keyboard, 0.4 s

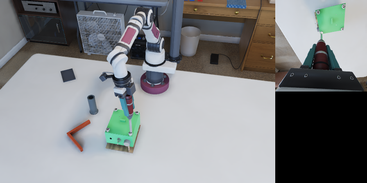R -59 759 715, 12 99 -6, 48 0 87, 34. Camera 1787, -2 68 73, 100 3 0

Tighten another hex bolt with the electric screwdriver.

> a3 f7 x10
